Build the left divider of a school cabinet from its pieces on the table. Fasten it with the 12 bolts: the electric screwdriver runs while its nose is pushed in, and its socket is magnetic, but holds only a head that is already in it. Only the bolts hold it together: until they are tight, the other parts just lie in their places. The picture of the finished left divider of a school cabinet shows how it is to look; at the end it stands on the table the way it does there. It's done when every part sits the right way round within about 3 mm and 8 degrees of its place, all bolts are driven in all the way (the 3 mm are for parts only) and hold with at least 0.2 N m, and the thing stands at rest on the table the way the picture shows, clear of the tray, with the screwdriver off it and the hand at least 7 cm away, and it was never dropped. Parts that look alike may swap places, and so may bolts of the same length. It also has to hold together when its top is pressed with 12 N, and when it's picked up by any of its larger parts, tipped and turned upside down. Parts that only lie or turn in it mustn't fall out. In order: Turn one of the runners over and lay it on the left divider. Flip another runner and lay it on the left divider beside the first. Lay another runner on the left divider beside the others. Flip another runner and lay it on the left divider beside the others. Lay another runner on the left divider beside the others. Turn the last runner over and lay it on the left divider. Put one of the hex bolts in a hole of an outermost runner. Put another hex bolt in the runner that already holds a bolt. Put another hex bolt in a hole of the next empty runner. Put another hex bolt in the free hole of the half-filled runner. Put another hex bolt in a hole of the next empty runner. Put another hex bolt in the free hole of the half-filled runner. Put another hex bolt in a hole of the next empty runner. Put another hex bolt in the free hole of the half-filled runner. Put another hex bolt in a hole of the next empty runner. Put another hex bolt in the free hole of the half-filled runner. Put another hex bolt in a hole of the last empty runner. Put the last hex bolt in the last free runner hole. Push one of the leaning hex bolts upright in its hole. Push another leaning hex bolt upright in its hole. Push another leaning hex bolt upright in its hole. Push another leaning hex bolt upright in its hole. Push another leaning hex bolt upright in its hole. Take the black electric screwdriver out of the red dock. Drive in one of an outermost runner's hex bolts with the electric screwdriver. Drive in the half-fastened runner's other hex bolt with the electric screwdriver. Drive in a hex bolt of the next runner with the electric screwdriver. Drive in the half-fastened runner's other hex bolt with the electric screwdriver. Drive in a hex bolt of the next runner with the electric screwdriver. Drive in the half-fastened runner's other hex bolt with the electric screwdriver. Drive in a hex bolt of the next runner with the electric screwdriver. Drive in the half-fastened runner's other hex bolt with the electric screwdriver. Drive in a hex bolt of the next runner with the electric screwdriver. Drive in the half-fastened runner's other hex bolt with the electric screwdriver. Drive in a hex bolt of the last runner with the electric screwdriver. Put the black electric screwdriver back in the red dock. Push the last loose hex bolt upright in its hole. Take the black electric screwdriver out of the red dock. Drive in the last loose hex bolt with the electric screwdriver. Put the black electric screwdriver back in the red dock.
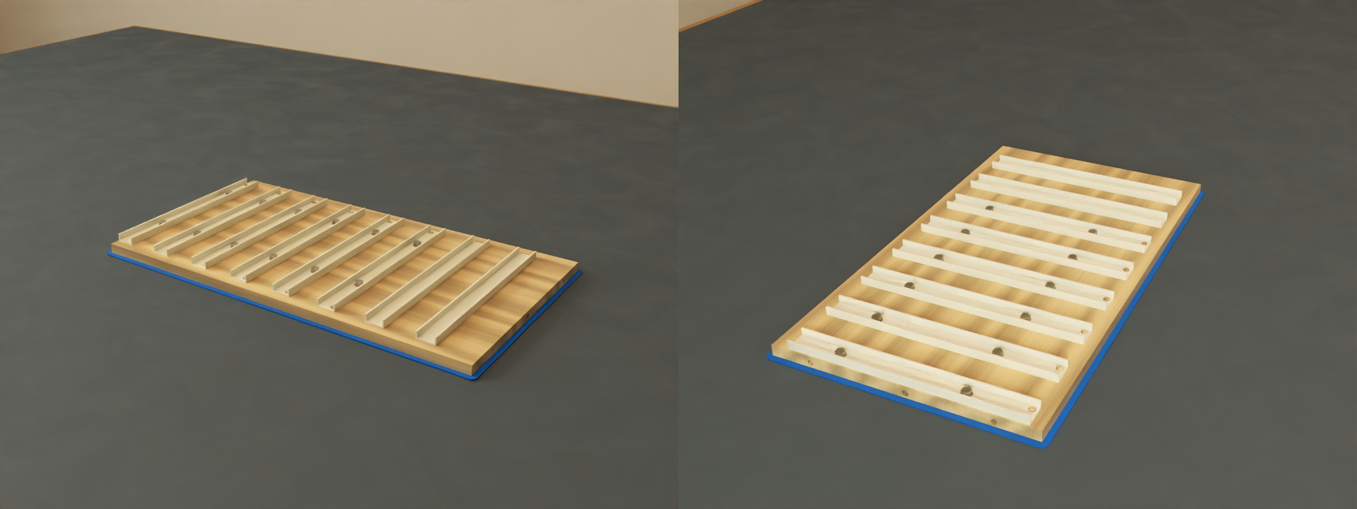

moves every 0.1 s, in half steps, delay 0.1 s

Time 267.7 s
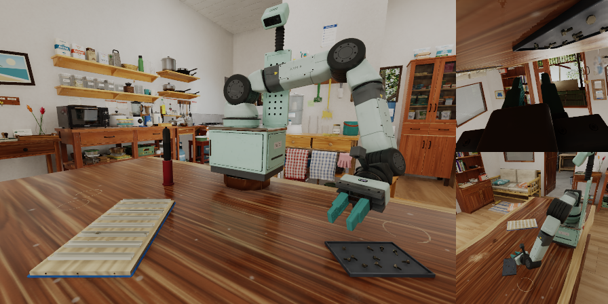C509 R562553347430539440565500424029e592457418

R588528487495462503500
R568528492497470502500
R541520494498482501500
R521514497498490501500
hold
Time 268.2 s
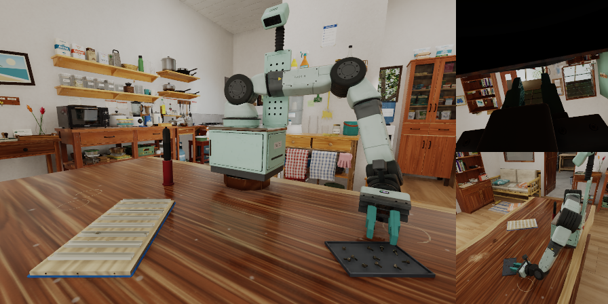C509 R578559345445536425581500441029e597465425

R502502499
hold
hold
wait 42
R500500500500500500483
R498502501
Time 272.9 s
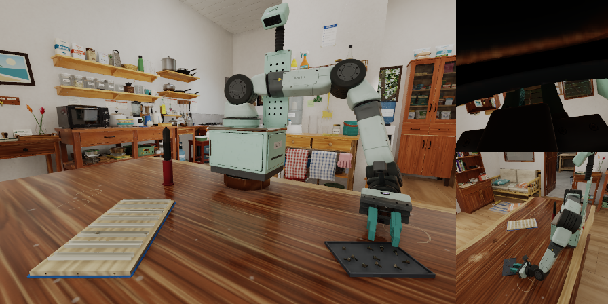C509 R578559345446536424581500442028e597466426

R497504499
R499506498
hold
R500506500
R500506500
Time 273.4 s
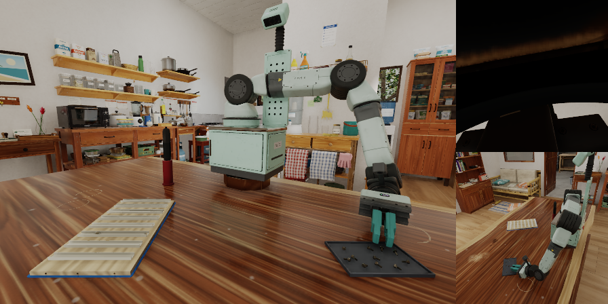C509 R578560345446536424581500442012e597467425

R500506500
R500504500
R500504500
hold
R501502502
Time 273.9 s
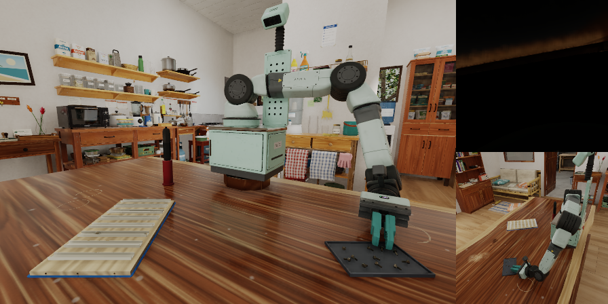C509 R578562345446536424581500442012e597468425

hold
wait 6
R499500498
hold
R499500498
hold
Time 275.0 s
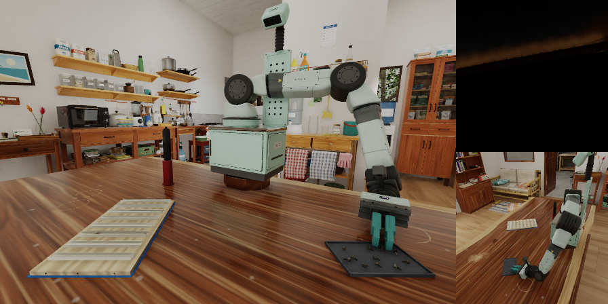C509 R578562345446536424581500442012e597469425

hold
hold
R500500500500500500497
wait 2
R500500500500500500497
hold
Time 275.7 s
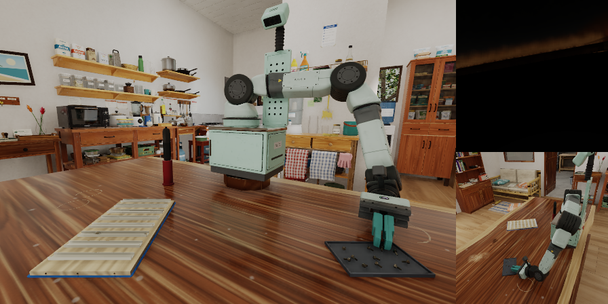C509 R578562345446536424581500442006e597469425

hold
hold
hold
R500500500500500500505
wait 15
R497496499500502500500
R493488500502504499500
R476480503505510497500
R457476507508520493500
R436474510510530489500
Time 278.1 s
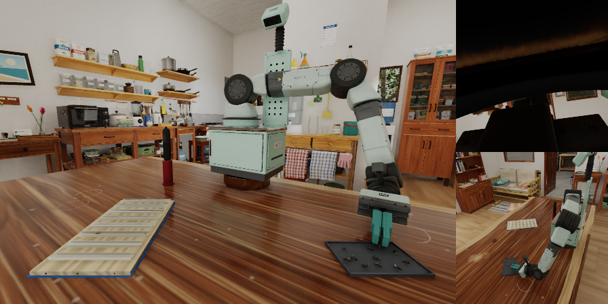C509 R574559345442538428578500437006e595462422

R424474513513538487500
R417474513514544485500e455440445
R414476512513546483500
R413480515512546481500
R414482517511548479500
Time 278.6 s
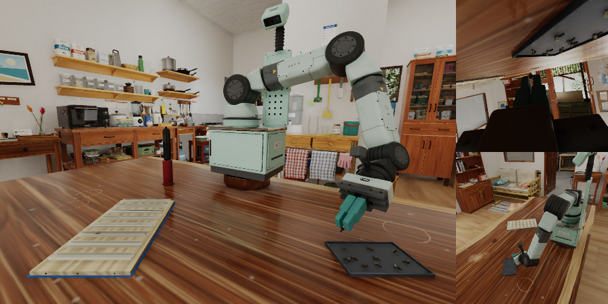C509 R553552348427554458550499413006e582447408

R413488518510548478500
R413494518508546479500
R410496517505548478500
R414496517503546477500
R417494513500546477500
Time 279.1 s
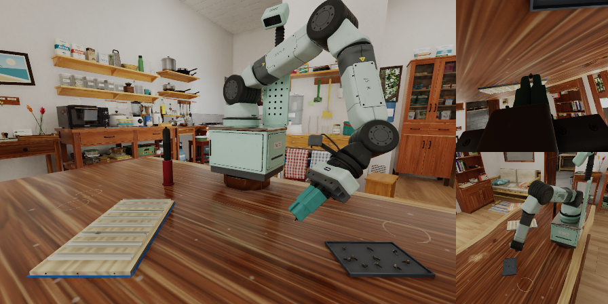C509 R532550353429570491512500401006e565437396

R418494512498546478500
R422498510497546479500
R422500510494546478500
R418500512494546478500
R420500511492546479500
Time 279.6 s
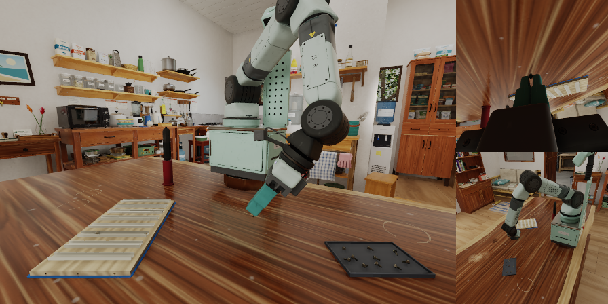C509 R509549356447583517469499405006e540429386

R422502510489546481500
R425504510486546480500
R425506508487546482500
R419506505485546483500
R419506502482546485500
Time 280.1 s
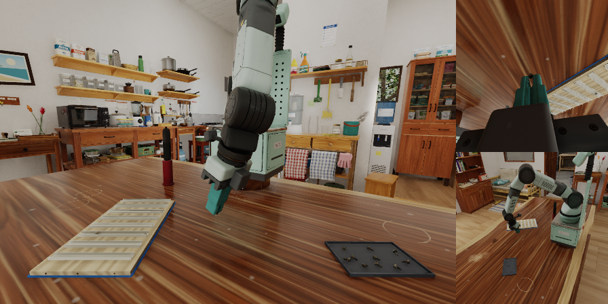C509 R486550358476594525428500430006e507424384

R415508502480546486500
R415508502481546488500
R417508501480544491500
R415514502479546492500
R419522505478546495500
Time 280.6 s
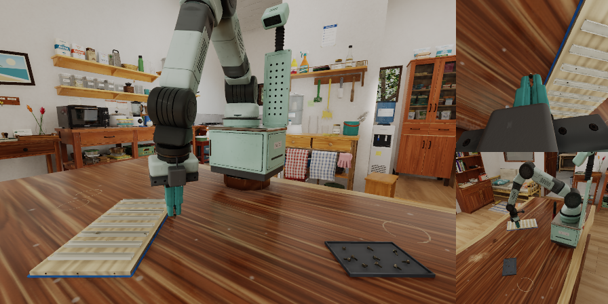C509 R463552359495599513406500467006e482425390

R428526504479540496500
R438528502483534499500
R457526498488524500500
R471522499493516500500
R484516500496508500500
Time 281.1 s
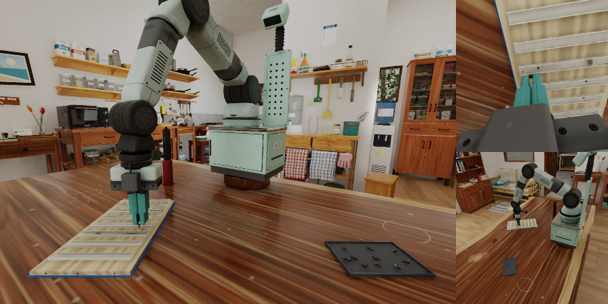C509 R448558359500600500400500497006e470429394

R493508500
R499504498
R500504500
hold
hold
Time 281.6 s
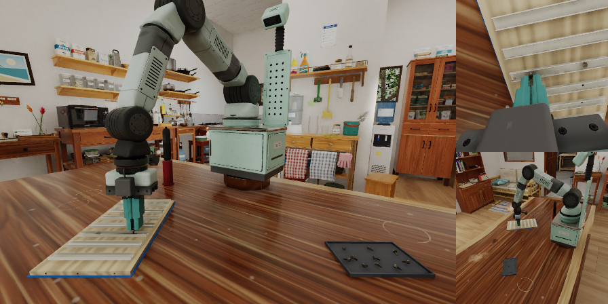C509 R445561359500600498400500500006e467431394

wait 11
R501502502
hold
R500502500
hold
R499500498
hold
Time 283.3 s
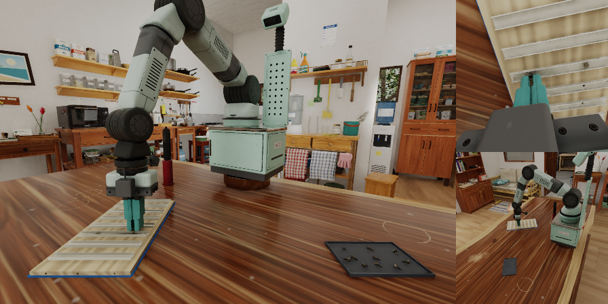C509 R446562359500600498400500500006e467432394

R500502500
hold
R501500502
hold
R500500500
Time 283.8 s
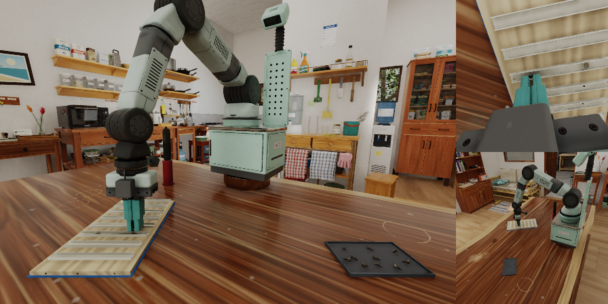C509 R446562359500600498400500500006e467432394

hold
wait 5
R502498499
R502496499
hold
R500500500
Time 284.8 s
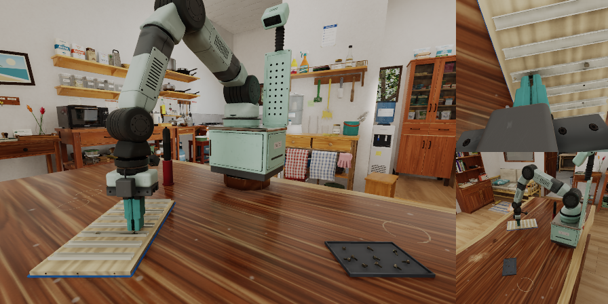C509 R446561359500600498400500500006e468431394

R498502501
hold
R499502498
hold
R500502500
R500502500
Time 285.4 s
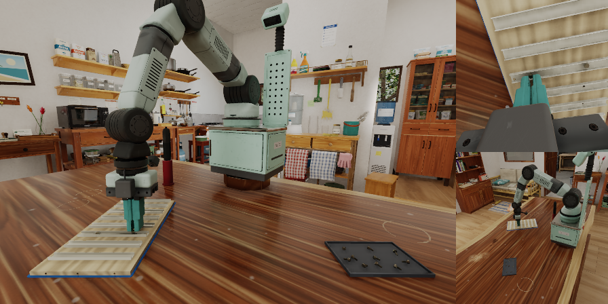C509 R446562359500600498400500500006e467432394

hold
hold
hold
hold
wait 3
R500502500
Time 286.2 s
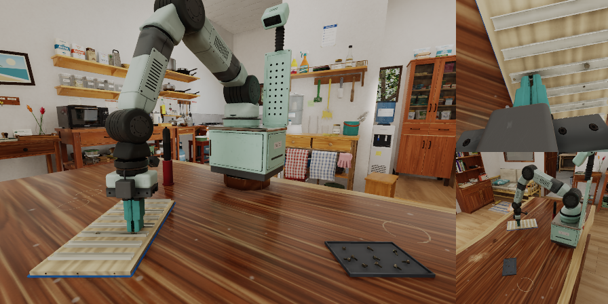C509 R446562359500600498400500500006e467432394

hold
R500502500
R499502498
R499504498
hold
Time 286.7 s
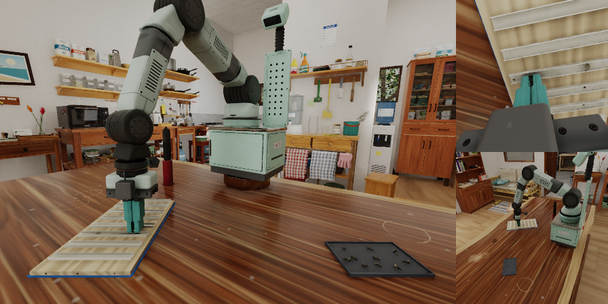C509 R446563359500600498400500500006e467432394

hold
hold
hold
hold
hold
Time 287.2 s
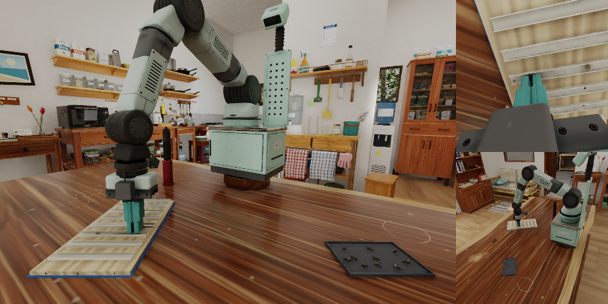C509 R445563359500600498400500500005e467433394

hold
hold
R500502500
hold
hold
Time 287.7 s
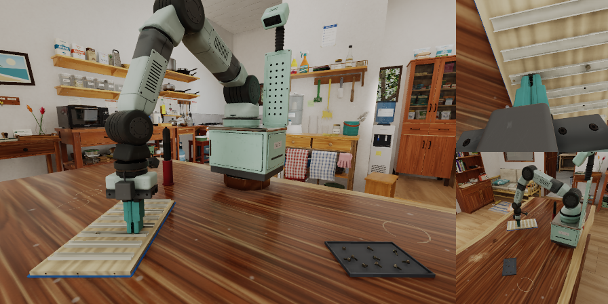C509 R445563359500600498400500500005e467433394

hold
hold
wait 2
R501502502
hold
hold
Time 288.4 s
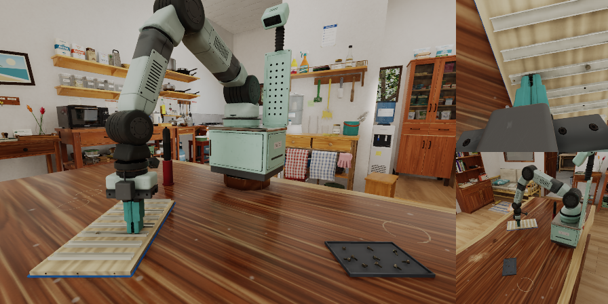C509 R445563359500600497400500500005e467433394

hold
hold
hold
hold
hold
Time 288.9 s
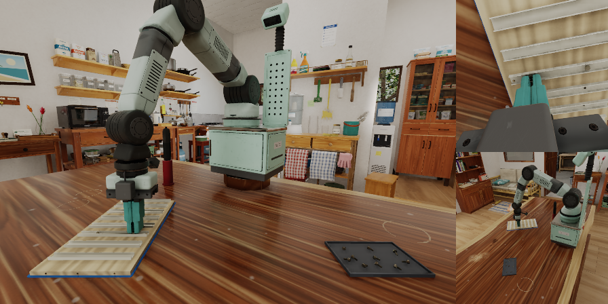C509 R446563359500600497400500500005e467433394

R501502502
hold
hold
hold
hold
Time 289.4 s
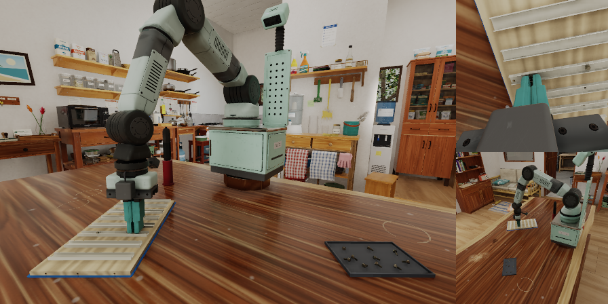C509 R446563359500600497400500500005e467433394

hold
hold
hold
hold
hold
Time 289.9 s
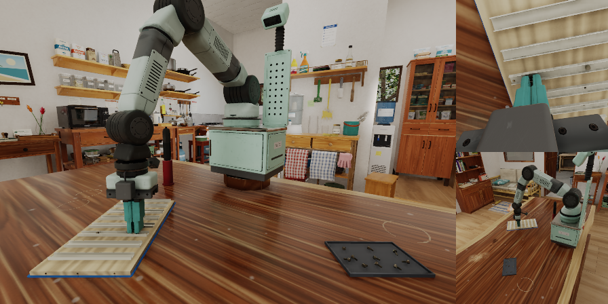C509 R446563359500600497400500500005e467433394

hold
hold
hold
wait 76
R501502502502500499523
hold
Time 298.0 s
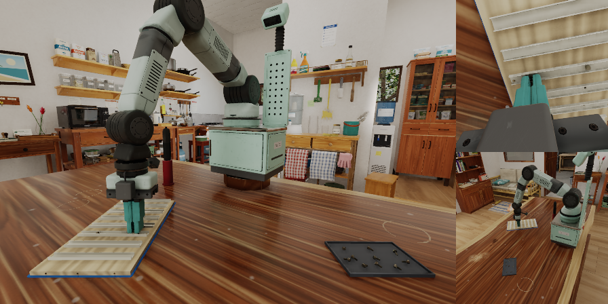C509 R446563359500600497400500500005e467433394

hold
hold
hold
hold
R500498500
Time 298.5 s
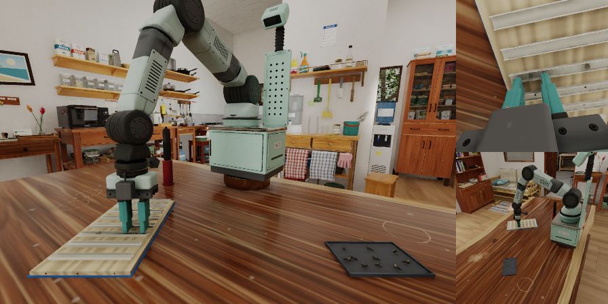C509 R446563359500600498400500500028e467433394

R500492500
R504484495499496503500
R512478488501486506500
R522476482505476509500
R529476475505468513500
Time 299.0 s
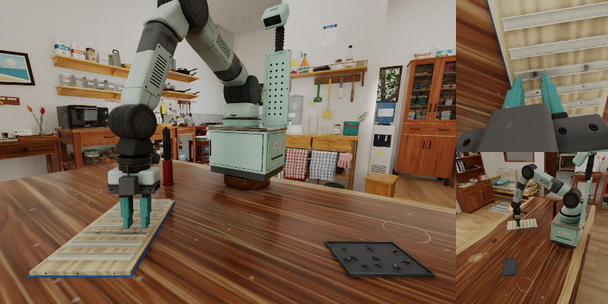C509 R448559357496600499401496490028e472429392

R537478468506460517500
R542480465505454520500
R545482462503452521500
R546486461500452519500
R549490461496452516500
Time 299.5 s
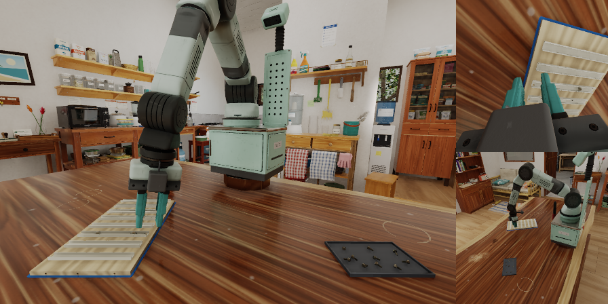C509 R458554349481598498413482455028e489426387

R551492465495452515500
R552492466492450514500
R552492466491450512500
R554494470492450510500
R557498470491448505500
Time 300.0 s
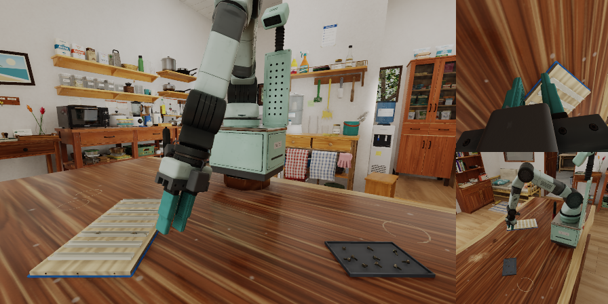C509 R472551339473594481445469422028e507425384

R559498474490450503500
R563498476490448503500
R563498476492448502500
R560500480494448501500
R562500483496448500500
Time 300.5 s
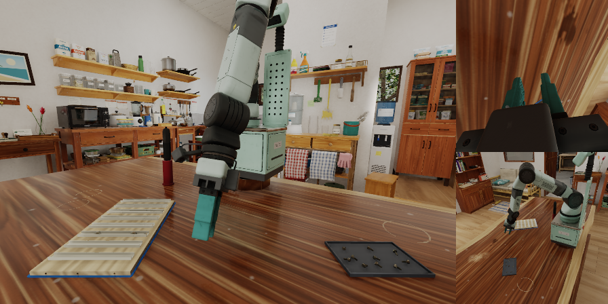C509 R489551333484591463489461409028e516424384

R562502486497448499500e489496502
R563502488497448499500
R564502490497448502500
R561502493498450504500
R561504496499450503500
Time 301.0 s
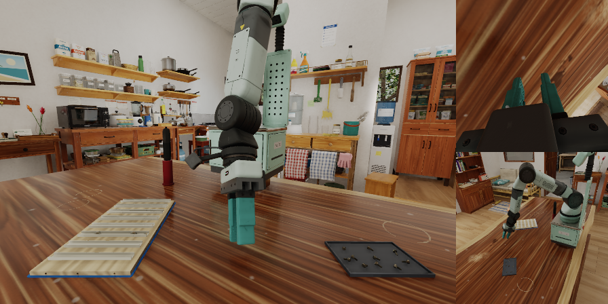C509 R508551329505590457538459417028e517424385

R560504499499452505500e495502499
R559504502498452508500
R560504503498452508500
R559506504496454509500
R555506506494456513500
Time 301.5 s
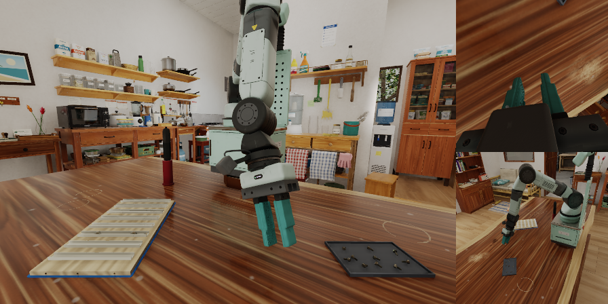C509 R522552330516590460570461440028e517424384

R555504509490456515500
R553502510488458514500
R553502510485460514500
R554504512483462515500
R550504514479464515500
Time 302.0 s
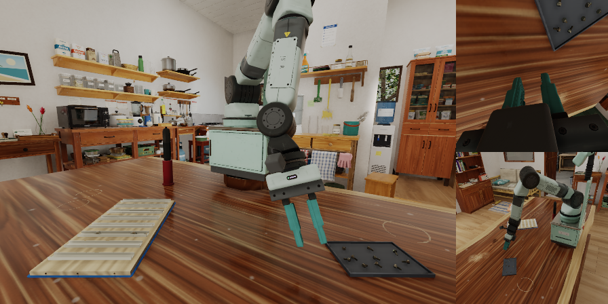C509 R539554333521588457593469481028e540427387

R550504514476464514500
R550506514472464512500
R549506515471466510500
R546502514470468509500
R549502515466468506500
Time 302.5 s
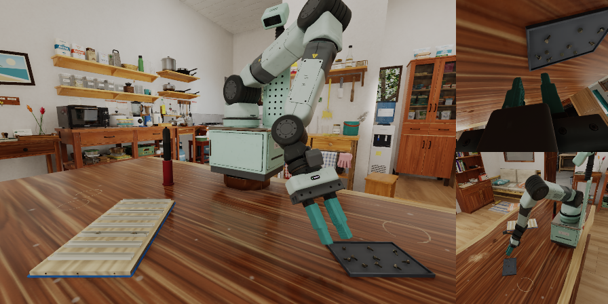C509 R551555336527579445596478516028e560434393

R547506516463468504500
R549508520461468500500
R546506519460470496500
R546508519461470493500
R545510517463470492500
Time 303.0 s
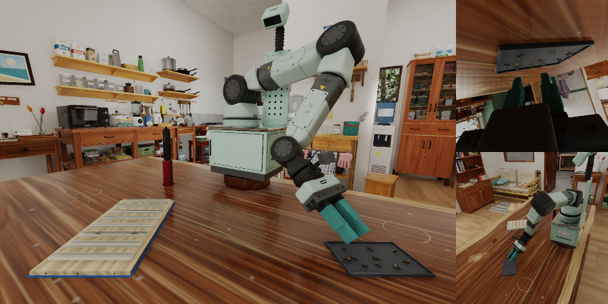C509 R565556341547554430585493552028e577455399

R541510517469472491500
R534512517473476490500
R522510510481484492500
R509510504491492496500
R502508499
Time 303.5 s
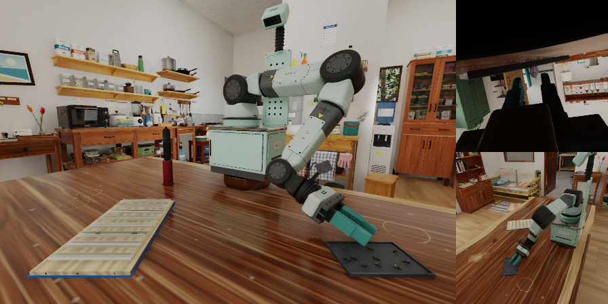C509 R572559345562536431574500567028e579469399

hold
hold
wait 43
R500500500499500498483
R500502500
R501504502500498500500
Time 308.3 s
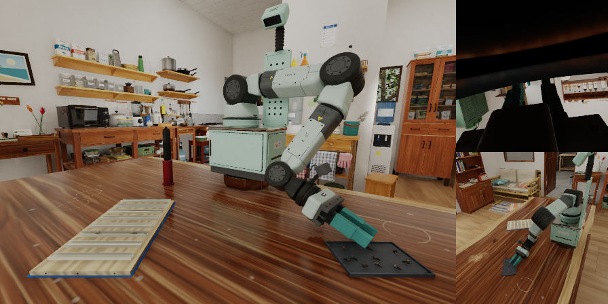C509 R572559345563536431574500567028e578470398

R501504502
R500504500500498500500
R499504498500498500500
R500504500
R500504500500498500500
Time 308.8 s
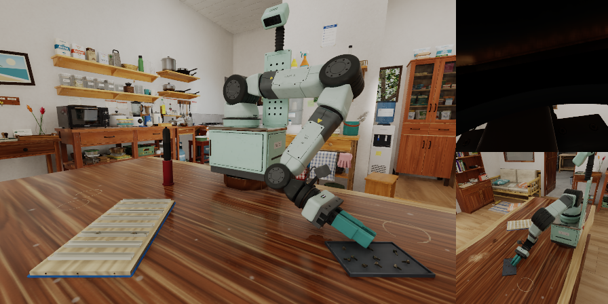C509 R572560345564536432573500568011e578471398

R500506500
R499506498
R500504500
R500502500
R500502500
